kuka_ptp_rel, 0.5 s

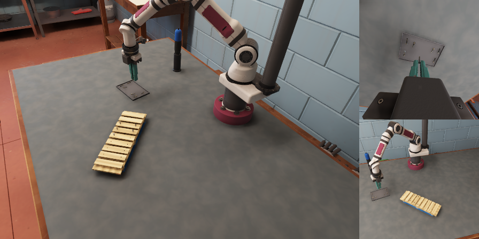R joints 46 45 87 -24 54 -76, 303 -363 74, -7 -11 -99, 37 -92 8, 6. Camera 667 580 685, -42 -63 -66, -85 53 4

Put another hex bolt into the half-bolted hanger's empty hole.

PTP_REL {A1 -25.00, A2 -2.67, A3 10.10, A4 -32.04, A5 5.66, A6 29.04}
GRIP(0.0)
